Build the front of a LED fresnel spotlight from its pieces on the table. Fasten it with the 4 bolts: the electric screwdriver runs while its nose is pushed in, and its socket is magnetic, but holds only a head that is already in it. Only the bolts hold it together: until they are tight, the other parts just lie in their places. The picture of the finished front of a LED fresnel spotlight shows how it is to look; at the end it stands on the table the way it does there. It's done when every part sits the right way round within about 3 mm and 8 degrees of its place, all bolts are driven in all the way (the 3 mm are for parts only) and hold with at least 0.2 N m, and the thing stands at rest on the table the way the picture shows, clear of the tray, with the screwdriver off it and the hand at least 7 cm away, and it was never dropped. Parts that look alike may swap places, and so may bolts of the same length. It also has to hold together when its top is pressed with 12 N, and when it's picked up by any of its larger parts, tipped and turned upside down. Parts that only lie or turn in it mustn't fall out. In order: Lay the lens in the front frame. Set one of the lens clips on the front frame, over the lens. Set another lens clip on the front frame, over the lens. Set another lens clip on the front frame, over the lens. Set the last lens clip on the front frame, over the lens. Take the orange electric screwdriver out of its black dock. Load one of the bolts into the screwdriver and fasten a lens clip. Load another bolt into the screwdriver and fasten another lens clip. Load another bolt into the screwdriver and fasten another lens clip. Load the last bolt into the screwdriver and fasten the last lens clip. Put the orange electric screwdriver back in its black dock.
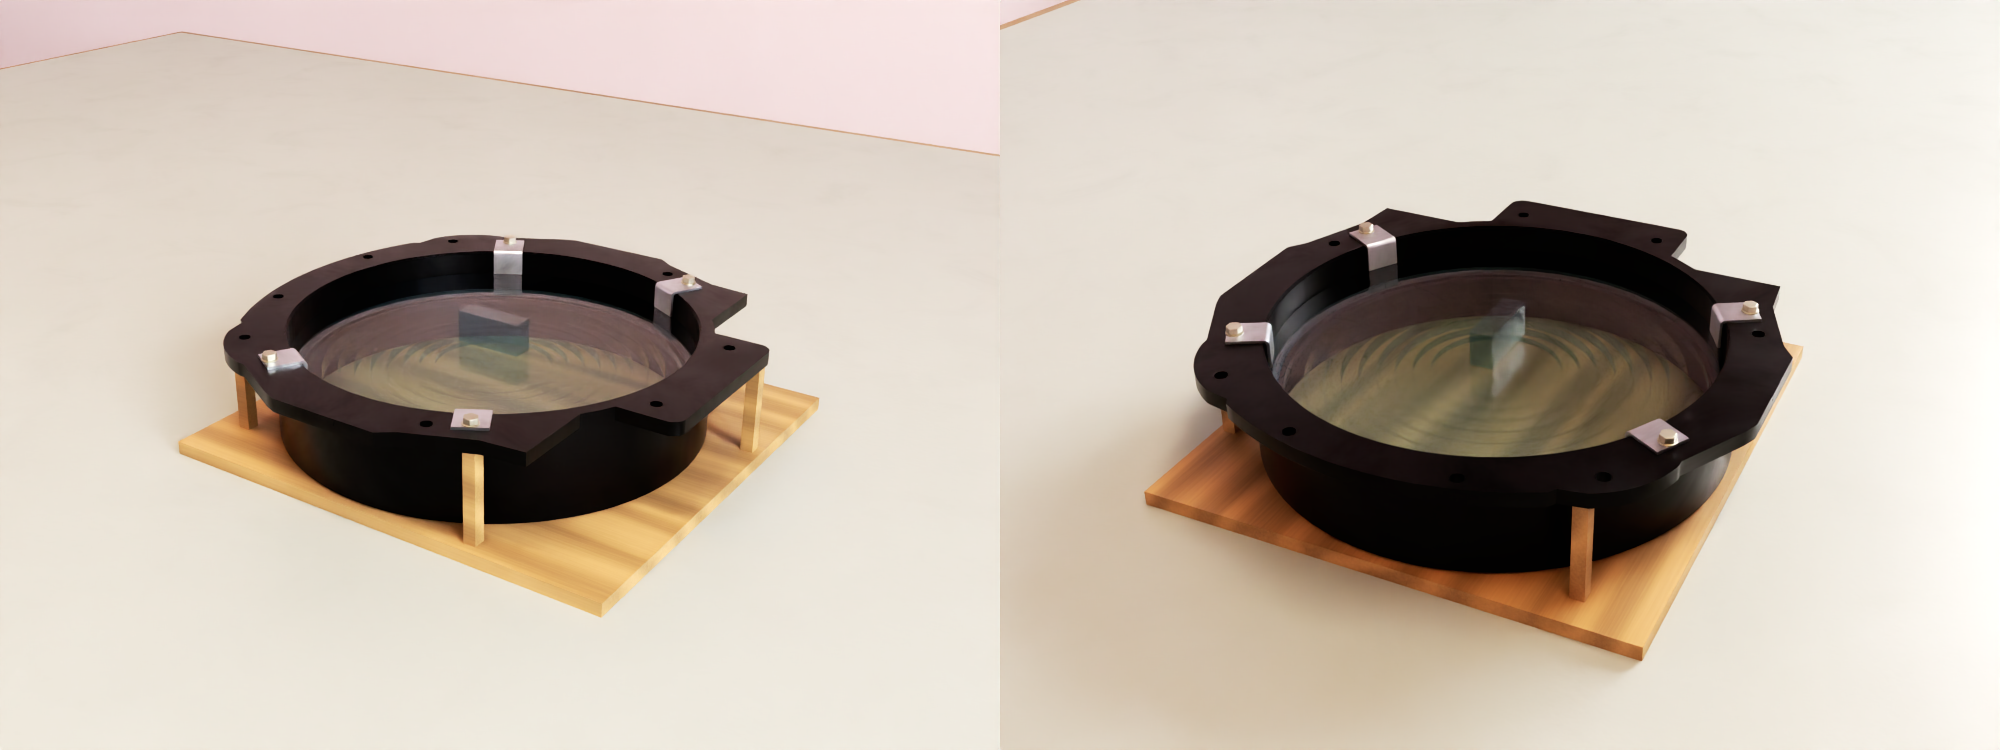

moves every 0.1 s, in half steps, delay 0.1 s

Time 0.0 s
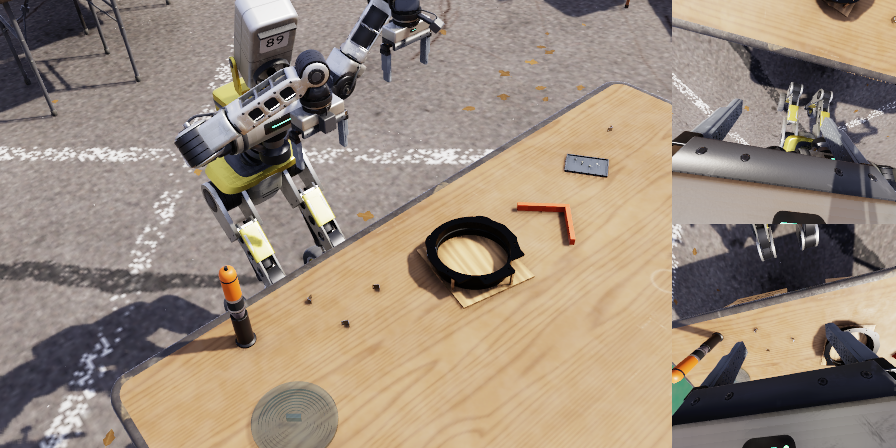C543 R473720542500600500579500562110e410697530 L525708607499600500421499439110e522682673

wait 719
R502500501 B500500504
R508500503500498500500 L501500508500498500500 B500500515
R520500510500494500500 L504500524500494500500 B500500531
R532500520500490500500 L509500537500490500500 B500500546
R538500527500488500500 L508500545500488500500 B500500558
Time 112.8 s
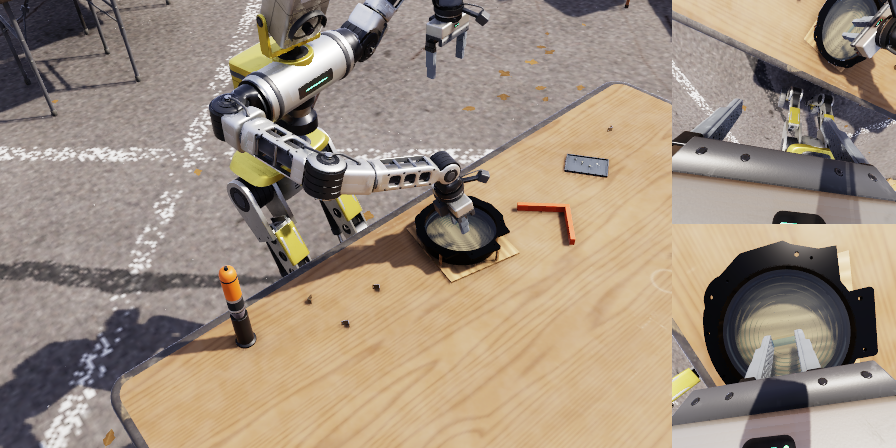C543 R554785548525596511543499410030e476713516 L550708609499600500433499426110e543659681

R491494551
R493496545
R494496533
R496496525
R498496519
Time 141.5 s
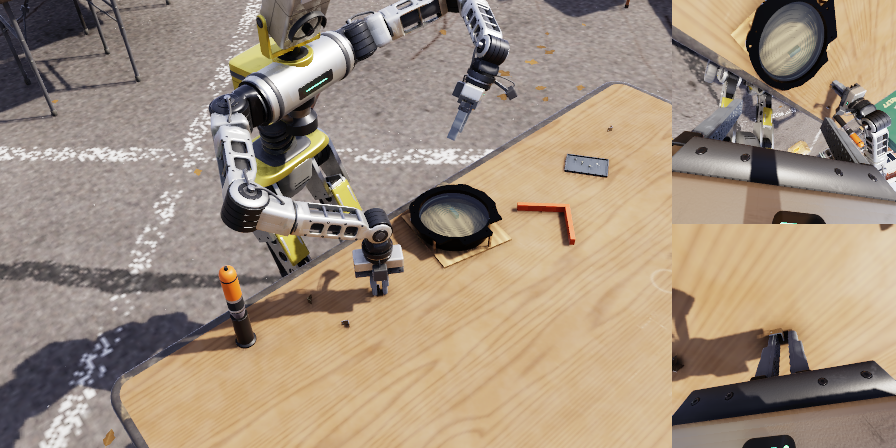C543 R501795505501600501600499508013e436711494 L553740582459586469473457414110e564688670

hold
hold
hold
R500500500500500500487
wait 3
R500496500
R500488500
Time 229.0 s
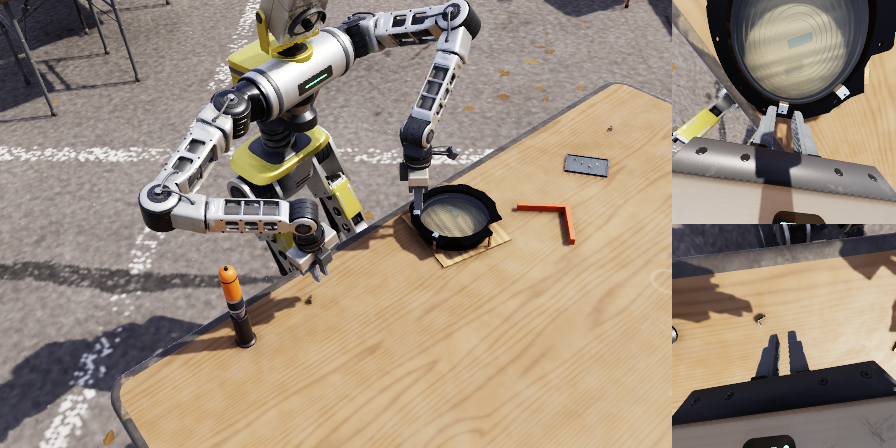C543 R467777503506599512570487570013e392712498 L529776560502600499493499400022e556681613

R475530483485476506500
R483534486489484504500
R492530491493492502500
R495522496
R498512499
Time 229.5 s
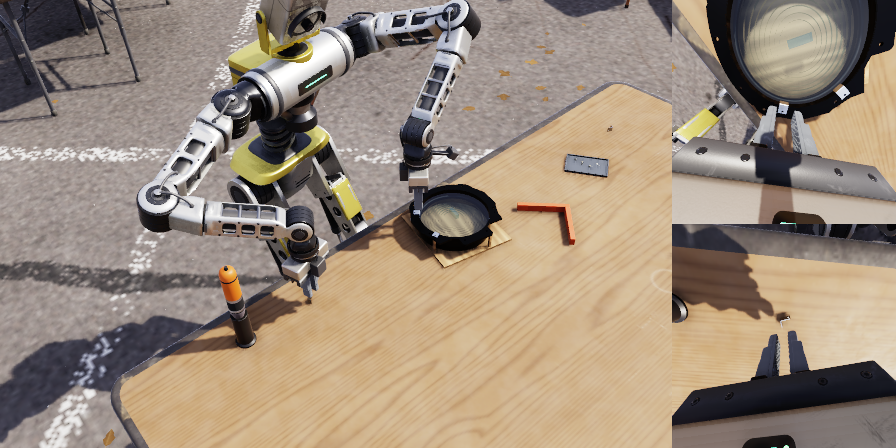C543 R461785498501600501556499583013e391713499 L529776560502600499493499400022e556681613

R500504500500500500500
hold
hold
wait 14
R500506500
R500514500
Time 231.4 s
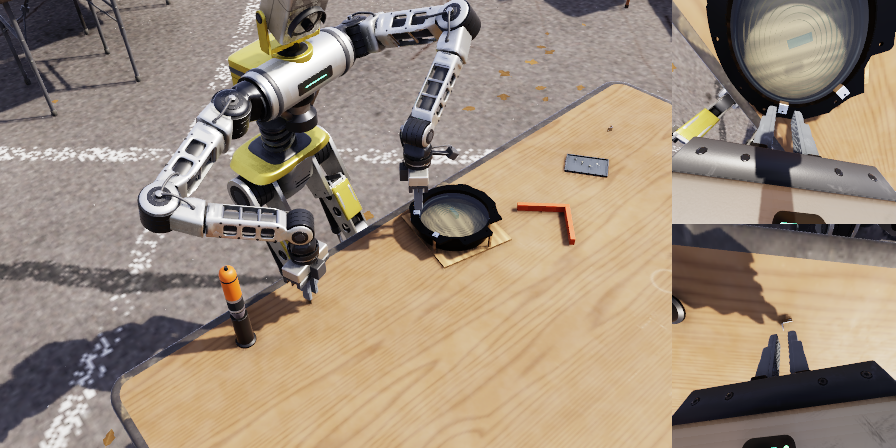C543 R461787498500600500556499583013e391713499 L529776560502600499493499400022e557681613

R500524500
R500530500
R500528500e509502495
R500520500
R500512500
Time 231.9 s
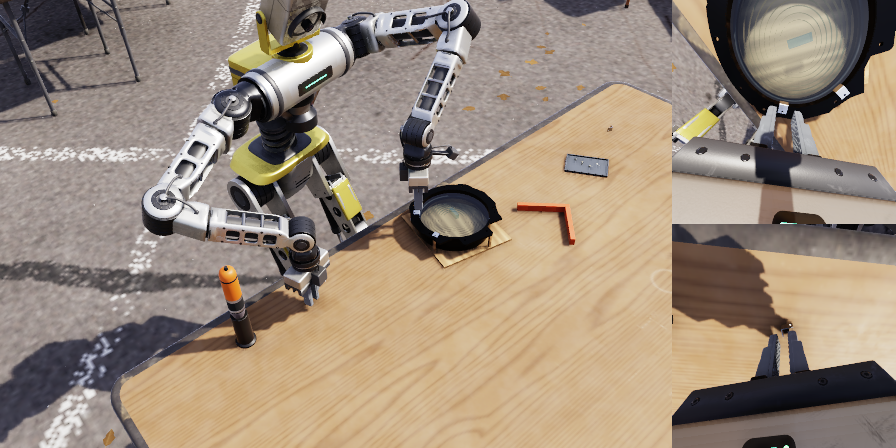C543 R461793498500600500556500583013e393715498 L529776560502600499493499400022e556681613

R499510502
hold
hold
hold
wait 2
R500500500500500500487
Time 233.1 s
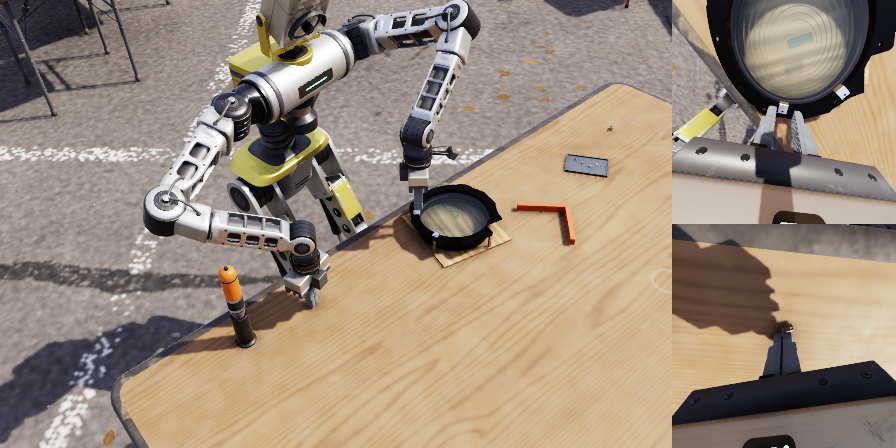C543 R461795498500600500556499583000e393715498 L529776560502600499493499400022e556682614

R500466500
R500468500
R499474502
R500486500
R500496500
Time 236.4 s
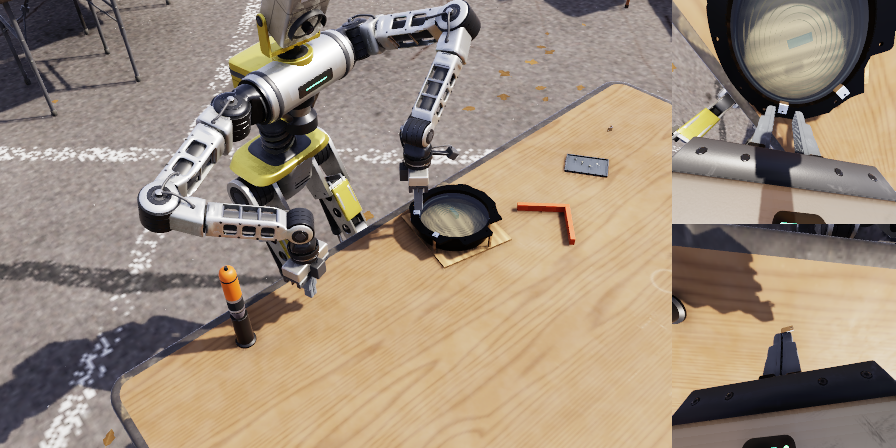C543 R461786499500600500556500583000e391713498 L529776560502600499493499400027e556681614

R513480513508508499500 L491464498482508506500
R522474520512516497500 L487450497477512510500
R529474528515522497500 L484440498474514510500
R533476533520524498500 L482436496471516511500
R536478535522526497500 L481434495470516509500
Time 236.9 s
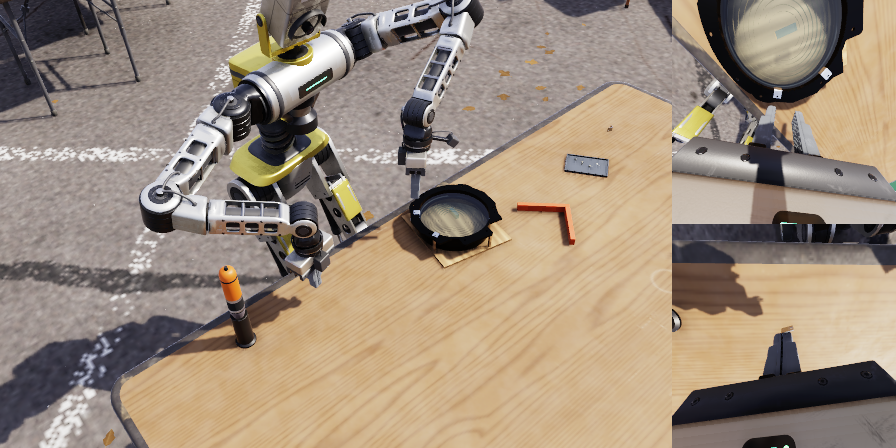C543 R465781503503600509565492576000e393712498 L526765559495598482485482403024e560677625

R537478537522526497500 L481436498471514508500e510488561
R539478538522526497500 L480446497474514508500
R539478538523526500500 L481462492477512507500
R539480535524526501500 L484490488485508506500
R537482537524526501500 L488514483492504504500
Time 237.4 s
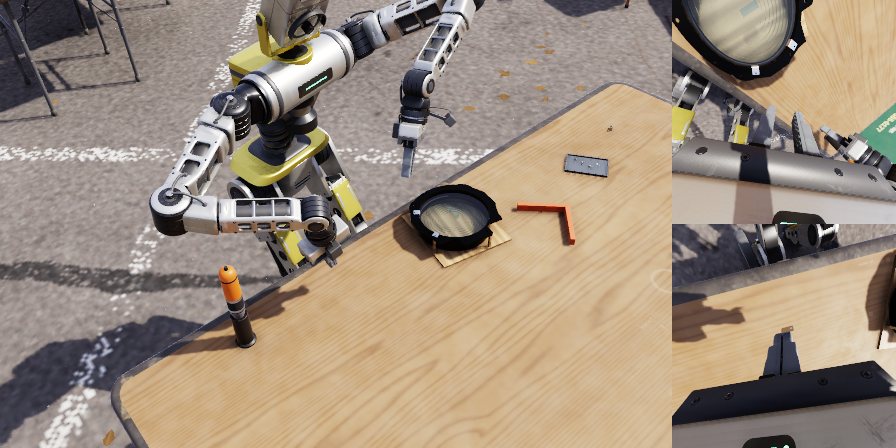C543 R475775512508596526579478557000e399713496 L522751558484591461475458413024e563676640

R537484537523526503500 L491524483
R542482538523524503500 L493522489
R542482538525524504500e528502494 L496512495
R540482539526524505500
R540482539526524505500
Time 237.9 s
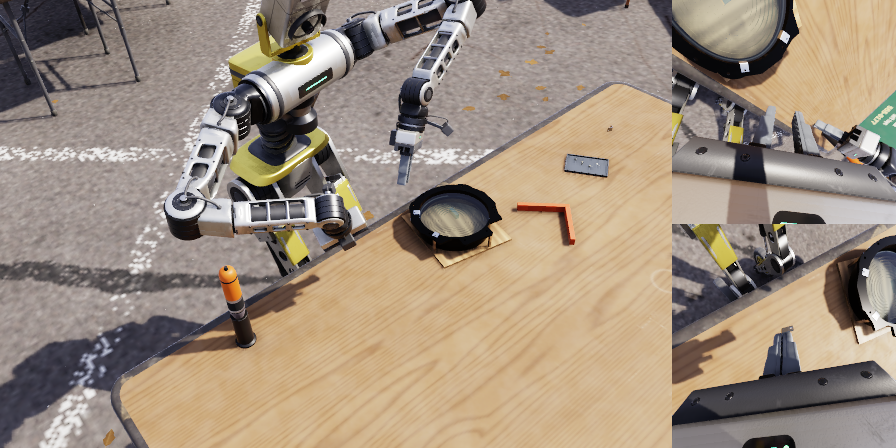C543 R486770523515587546591470528000e406715494 L519754555481588456474453416024e564679636

R540484539525522507500
R540486539527522508500
R540488539527522508500
R540488536525520510500
R540488536527518511500
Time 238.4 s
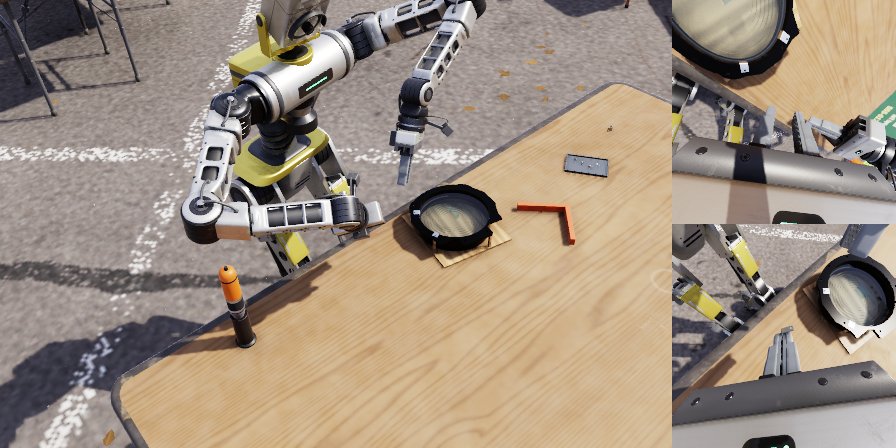C543 R498766534521575563596474500000e414718493 L519754555481588456474453416024e564679636

R540490536527518511500
R539492538526518512500
R539492538526518512500e533512503
R539492538527516514500 Le497494500
R539494535526516512500
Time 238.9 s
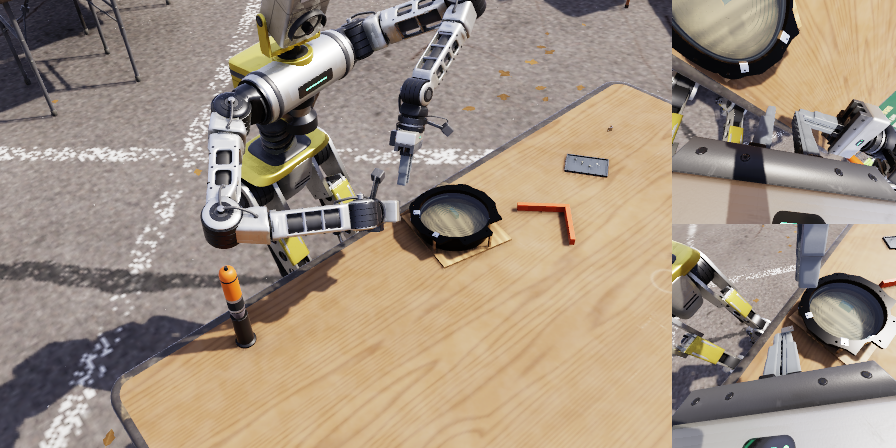C543 R508763544524560576597488479000e424722494 L519754555481588456474453416024e564679636

R535496533524514511500
R527496524518510509500
R518498516512506507500
R509498507
R503500502503502500500
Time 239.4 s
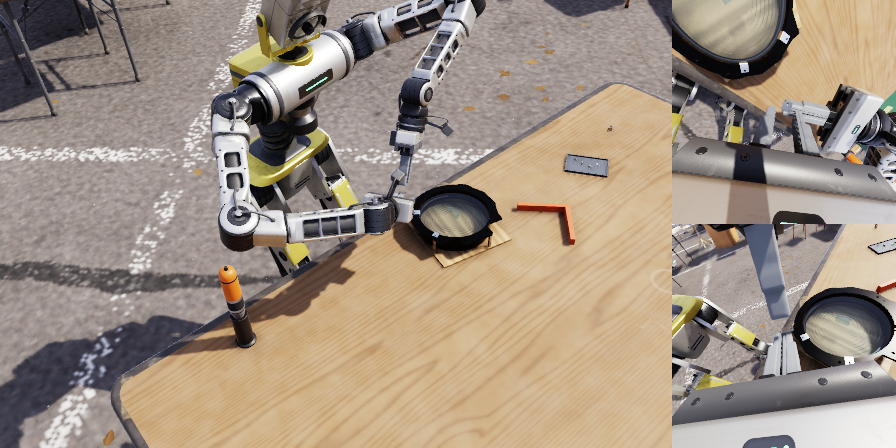C543 R516762551527548583595502468000e431727495 L519754555481588456474453416024e563678636

hold
hold
hold
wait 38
L500504497
L498510493500500497500
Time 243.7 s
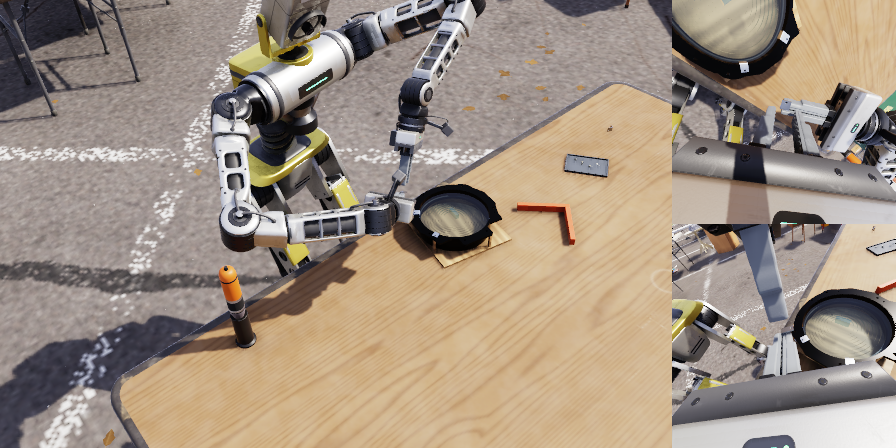C543 R517762552528546584594503467000e431727496 L519754555481588456474453416024e563678636

L497516490501500496500
L496518489
L497516490501500498500
L498512493
hold
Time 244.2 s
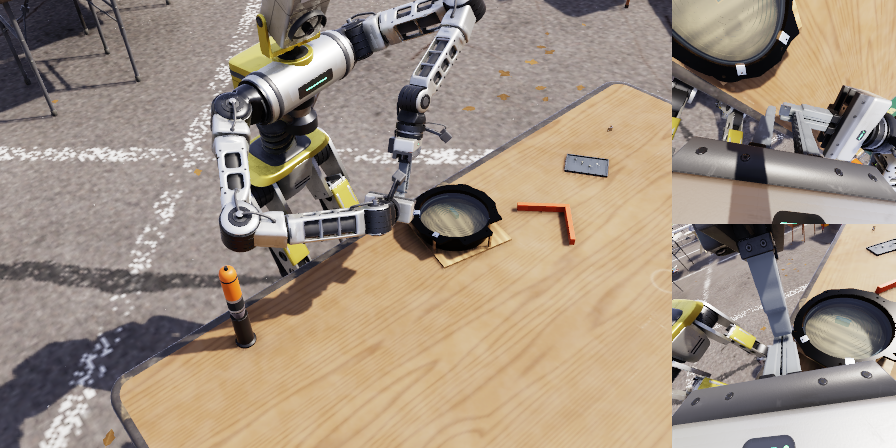C543 R517762552528546584594503467000e431727496 L518758552483589457473454415024e563679631

hold
L500500500
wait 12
L500500500500500500494
hold
L500500500500500500494
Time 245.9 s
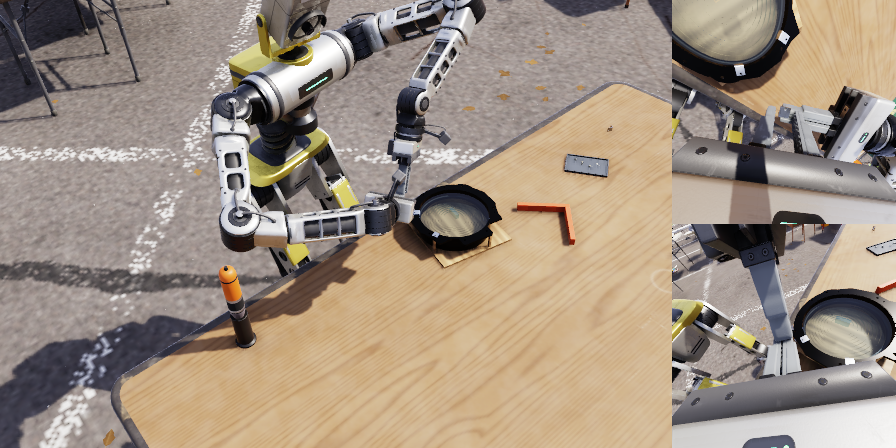C543 R517762552528546584594503467000e431727496 L518759552484589457473454415018e562679630

hold
L500500500500500500495
hold
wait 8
R500500500500500500514
R500500500500500500512
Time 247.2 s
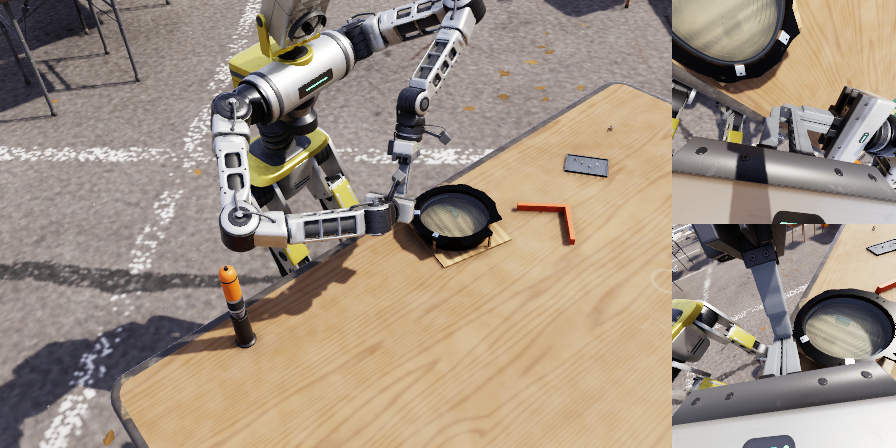C543 R517762552528546584594503467000e431727496 L518759552484589457473454415013e562679630

hold
hold
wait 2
R500498497 L502496501
R498496493 L504488505
R495492484 L513482510503500500500
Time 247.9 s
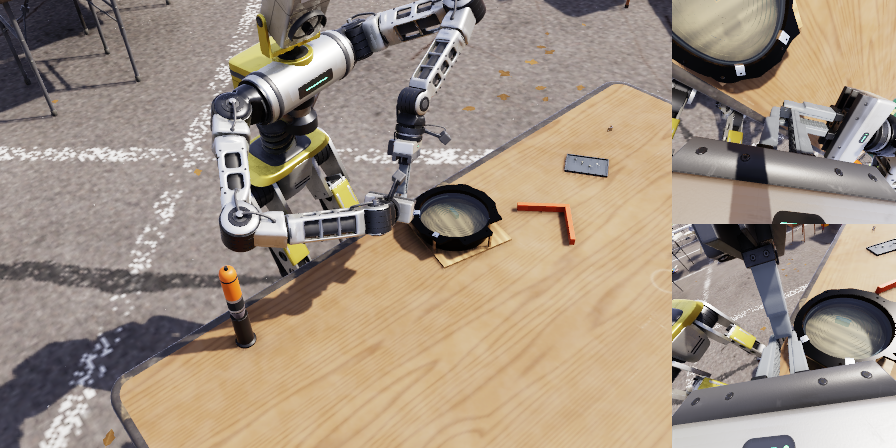C543 R517762552528546584594503467012e431727496 L518758552484589457473454415013e562679631

R491486475 L529480512506498499500
R491482470 L551486512511496499500
R489482469 L571498510517492498500
R491486473 L585512505521490496500
R495490481 L589522503522490494500e503508492
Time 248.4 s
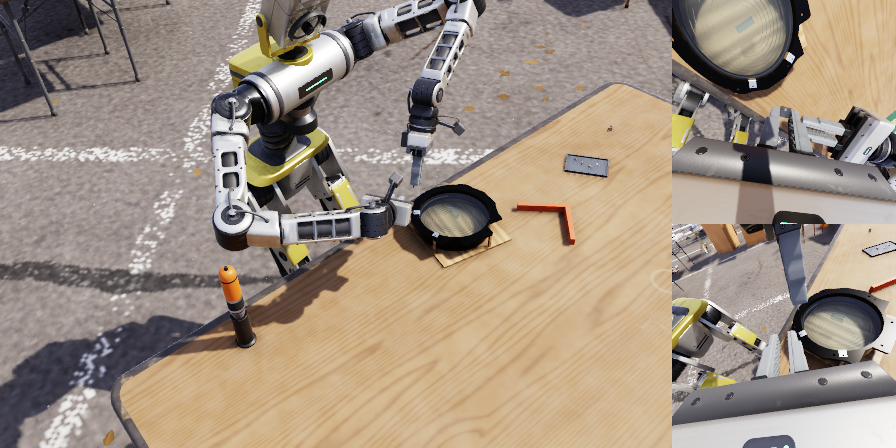C543 R515758545528546584594503467012e427725495 L529755555486592464475461411013e564679637

R499494489 L589528503522490494500
R498498496 L589530503522490494500
L587534502521490493500
L584538502521488493500
L584542502521488493500
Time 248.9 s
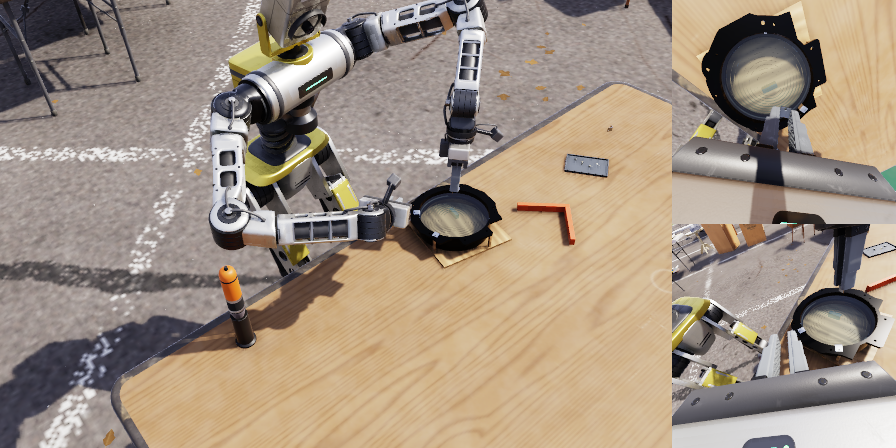C543 R514756542528546584594503467012e426724494 L553762556492598482483481403013e565683633

L583544501521490493500
L570548501518492494500
L550550501513494493500
L530544501506496495500
L513530500e497512488
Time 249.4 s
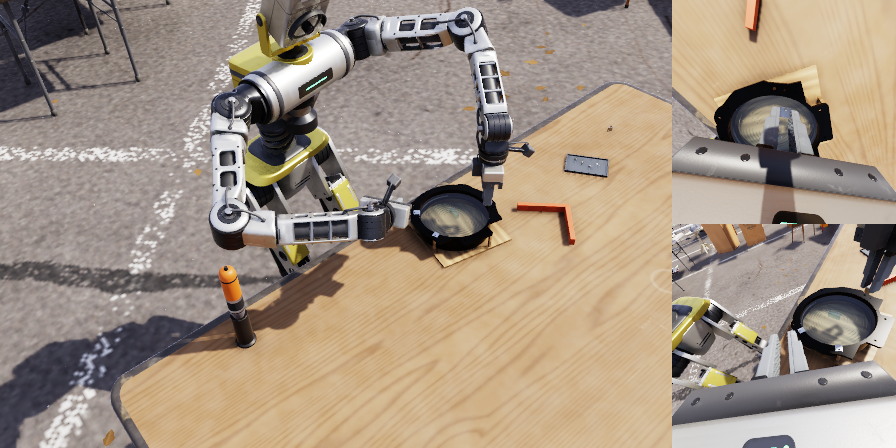C543 R514756542528546584594503467012e426724494 L572775556498600499491499400013e564692623

L503518500
hold
hold
hold
hold
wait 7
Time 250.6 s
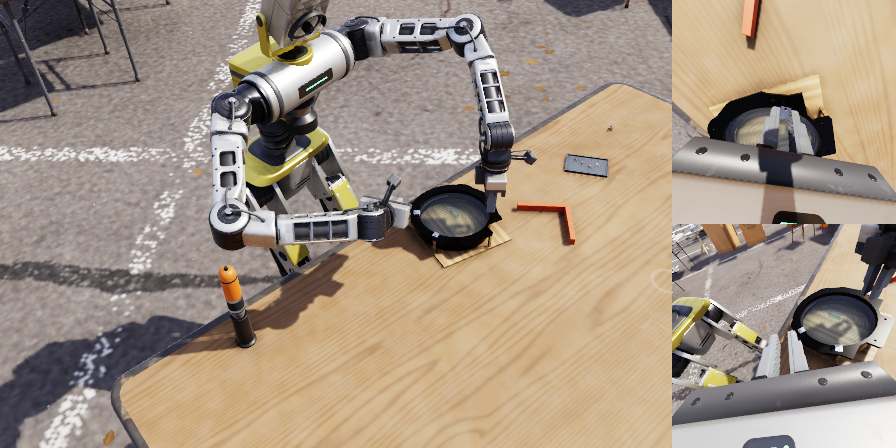C543 R514756542528546584594503467012e426724494 L574779556499600500491500400013e564694621

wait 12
L499504502501500498500
L500508503502498497500
L502510501
L502512501500498497500
L502514501e505516504
L502514501
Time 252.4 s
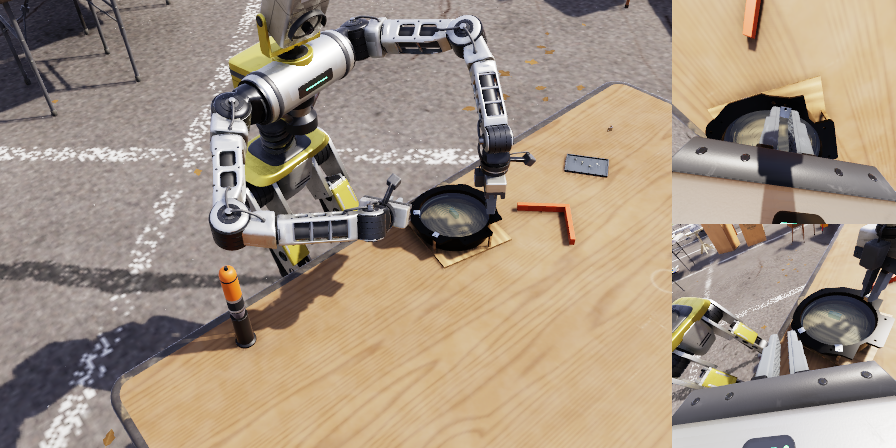C543 R514756542528546584594503467012e426724494 L574781556501600500493501400013e563695620

L502510501
L501506498
hold
hold
hold
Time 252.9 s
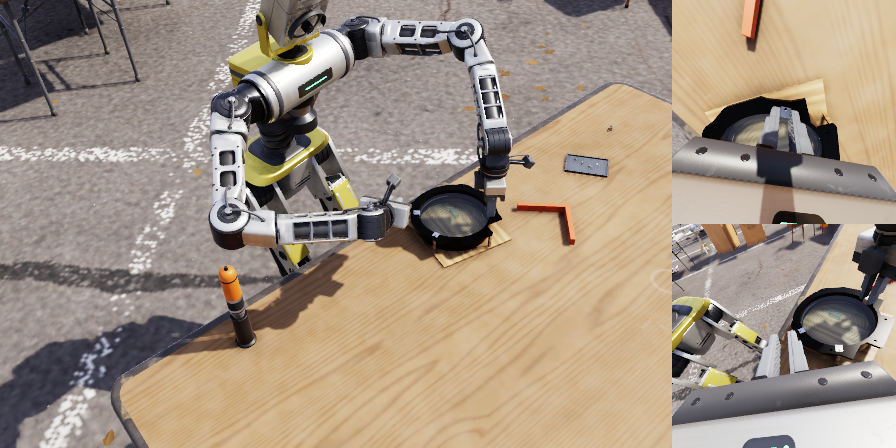C543 R514756542528546584594503467012e426724494 L574783557502600500493500400013e564697621

hold
hold
hold
L500504500500500500515
L500504500500500500508
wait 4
L501498498
L501492498
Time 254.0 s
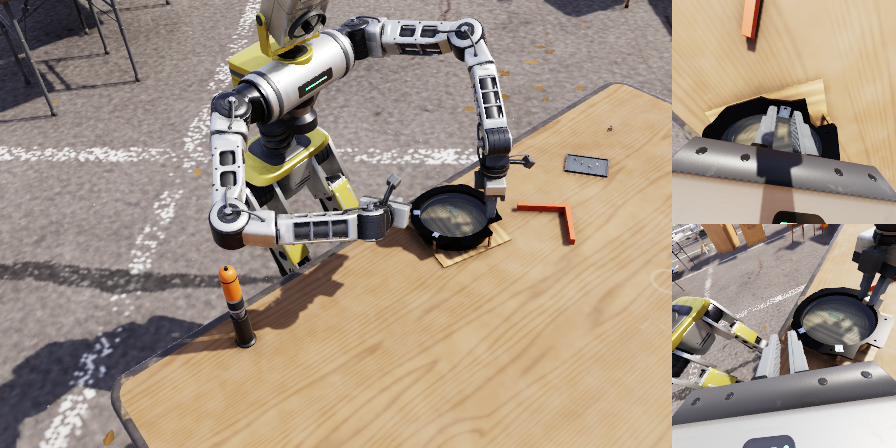C543 R514756542528546584594503467012e426724494 L574783557502600500493500400021e564697621

L500480500
L499470502
L500470500
L500478500
L500488500
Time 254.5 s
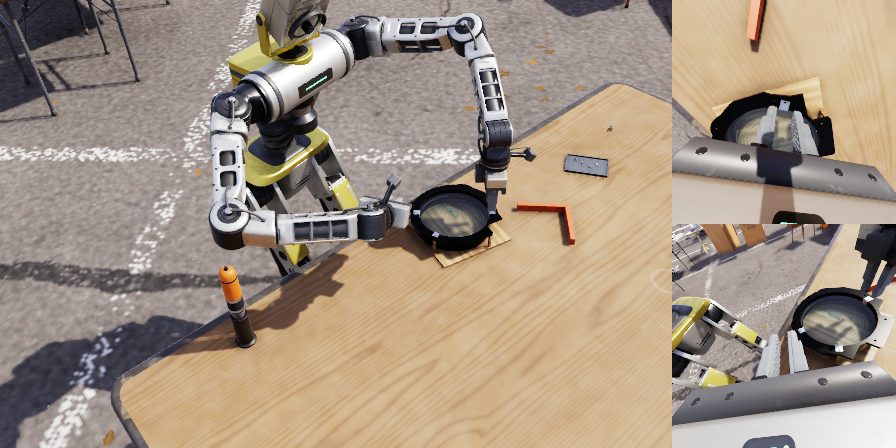C543 R514756542528546584594503467012e426724494 L574777557502600500493500400021e564694622

hold
hold
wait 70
R500494500
R500486500
R500472500
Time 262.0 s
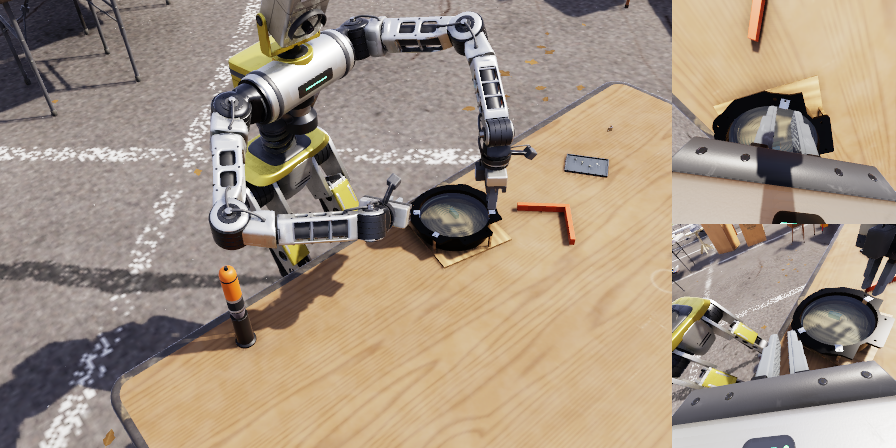C543 R514756542528546584594503467012e426724494 L574776557502600500493501400021e564694622

R500456500
R500442500
R500434500
R500432500
R500436500e504466495
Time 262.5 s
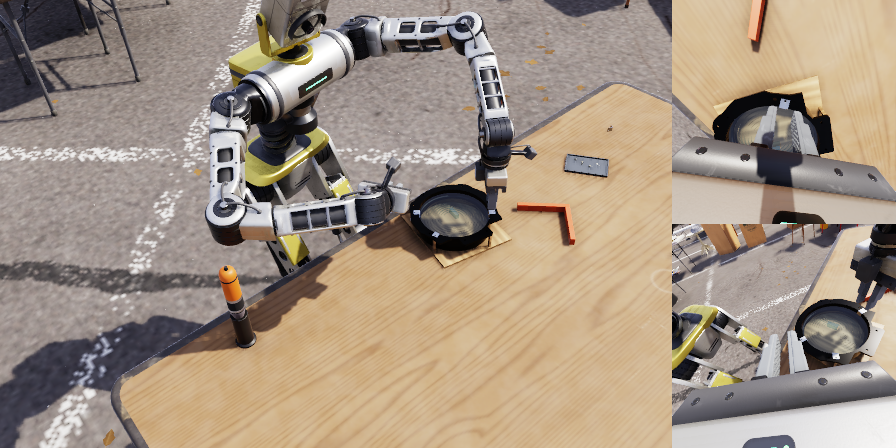C543 R514743542528546584594503467012e426719493 L574776557502600500493501400021e564694622

R500450500
R500466500
R500482500 L500500500
hold
hold
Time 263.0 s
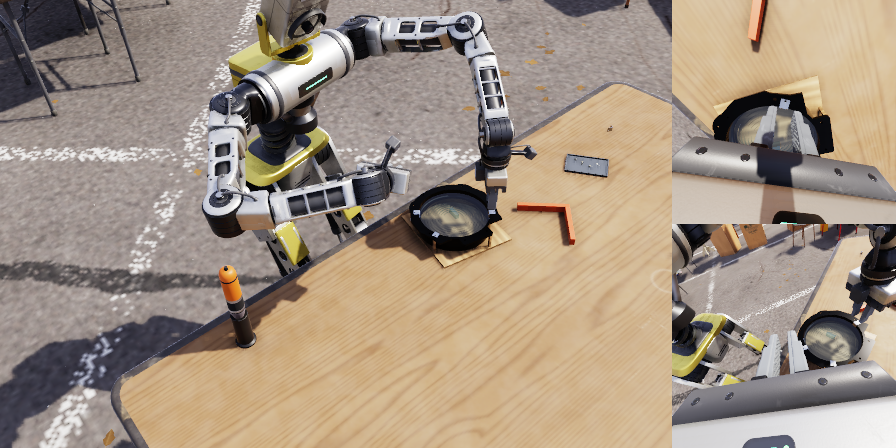C543 R514732542528546584594503467012e426713493 L574776557502600500493501400021e564693622

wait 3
B500500502
R503500502500498500500 L504500505 B500500507
R508500509500496500500 L506500515500498500500 B500500515
R513500513500494500500 L512500524500494500500 B500500523
R516500515500494500500 L512500530500494500500 B500500531
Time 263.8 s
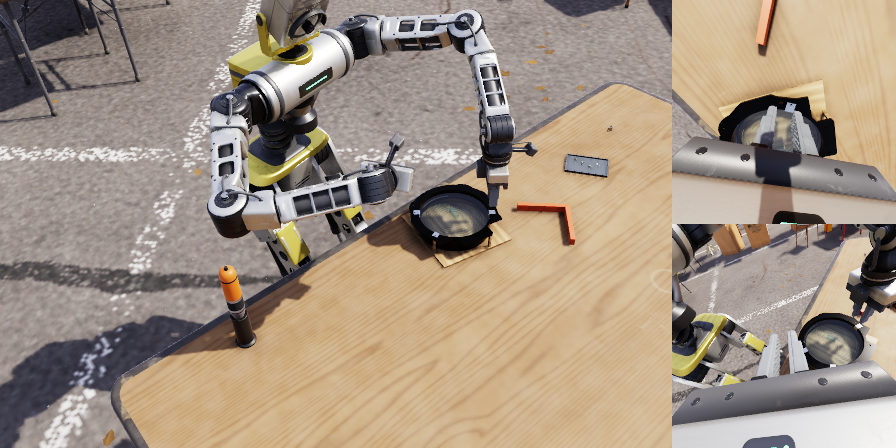C543 R516732545525546585595503470012e431713492 L576776561502600501496501400021e564693626

R516500518500494500500 L512500530500494500500 B500500537
R515500517500494500500 L509502530500494500500 B500500544
R513500515500494500500 L508500529500494500500 B500500550
R512500517500494500500 L506500528500494500500 B500500556
R509500517498494499500 L506500528500494500500 B500500562
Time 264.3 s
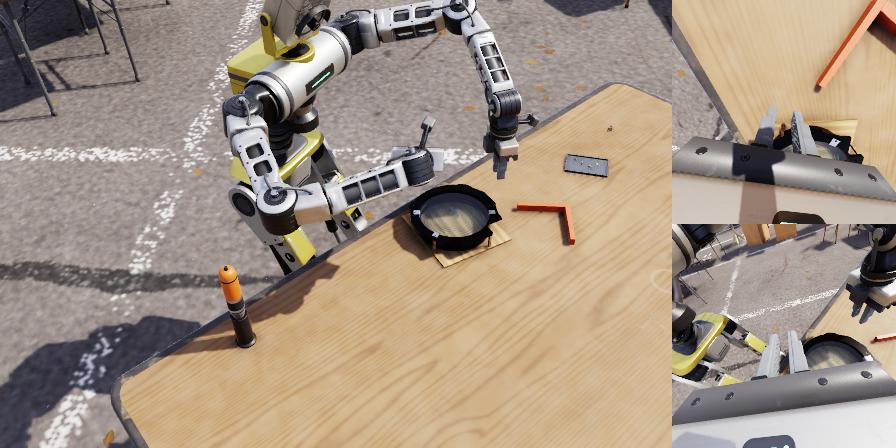C543 R530731560507546589600503491012e456714493 L585776589502600501517501401021e562692651

R509500517498494499500 L503500525500494500500 B500500567
R509500515499496502500 L502500524500494500500 B500500571
R506502512500496500500 L498500522 B500500574
R504500511500496500500 L498500519502496501500 B500500578
R503500512 L498500516 B500500580
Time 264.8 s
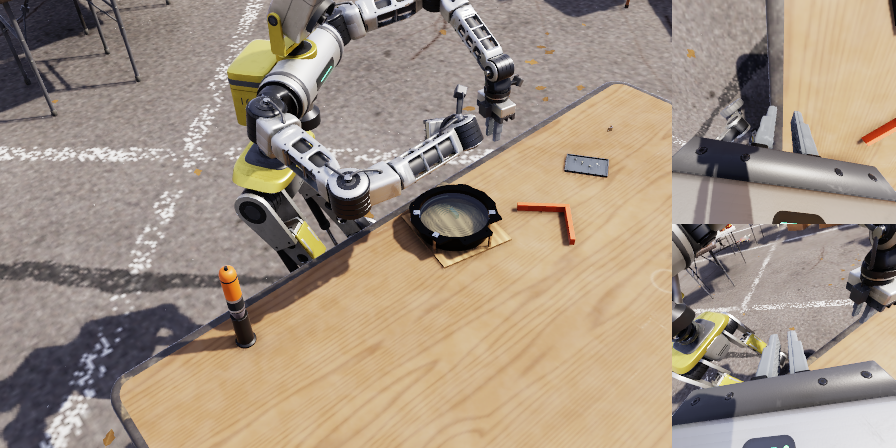C543 R543732587479547586598503521012e492714503 L587776631501600501546500411021e548692684

R501500511500498500500 L497500513500498500500 B500500582
R499500507 L498500509500498500500 B500500583
R499500504 L498500506500498500500 B500500583
B500500582
B500500582
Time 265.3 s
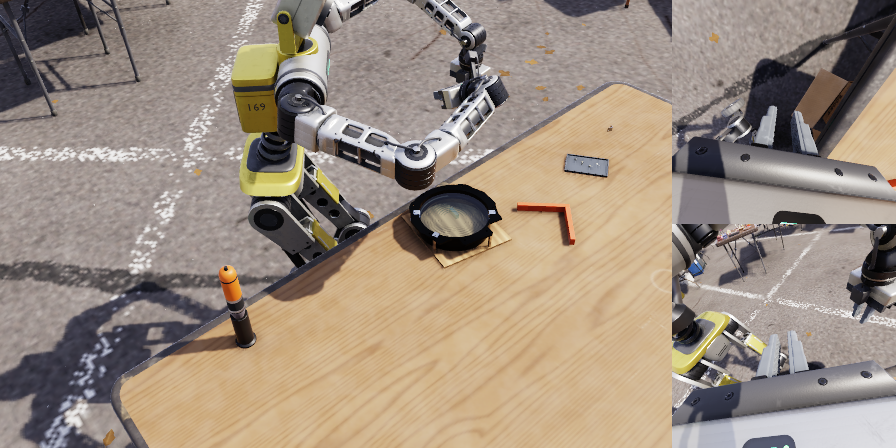C543 R547732620452546575585503552012e526714524 L574776676501600502573501431021e521692714

R501500498 L501498498 B500500580
R501500496 L504500495 B500500577
R502500494 L506500492500502500500 B500500574
R502500491500502500500 L507500491 B500500571
R503500490500504500500 L509500489500504500500 B500500566
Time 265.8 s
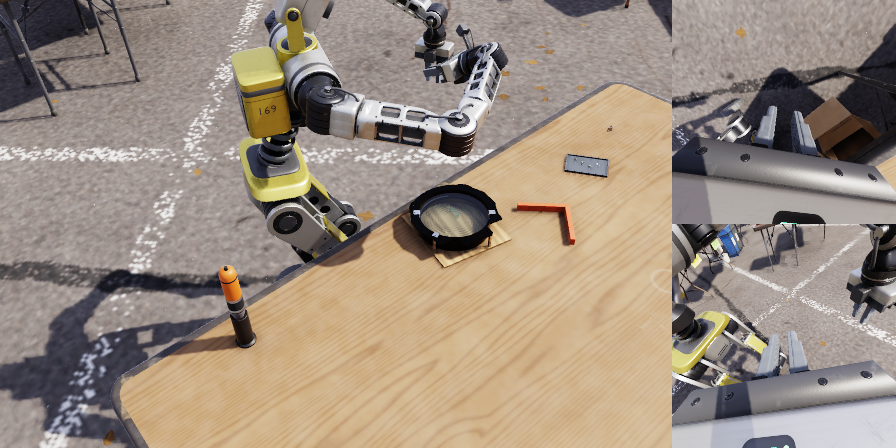C543 R542732648433546557566503575012e550714551 L552776709500600502589500455021e490692730

R504500488500504500500 L513500487500504500500 B500500561
R505500486500504500500 L514500485500504500500 B500500556
R508500486500506500500 L517500485500504500500 B500500550
R509500485500506500500 L519500485500506500500 B500500543
R509500482500506500500 L524500483500506500500 B500500536
